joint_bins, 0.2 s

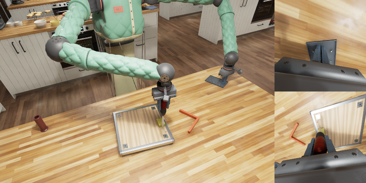R joints 80 27 -94 86 -99 80 -110, 846 -43 203, 0 0 -100, -17 -98 0, 32. L joints 70 72 -107 95 79 -55 33, 640 595 15, 0 0 -100, 10 -100 0, 2. Torso joints 809. Base. Camera 1390 -357 821, -74 24 -63, 36 93 -7

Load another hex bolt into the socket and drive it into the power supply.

128 128 128 128 128 128 128 1 128 128 128 128 128 127 128 9 128 128 128 128
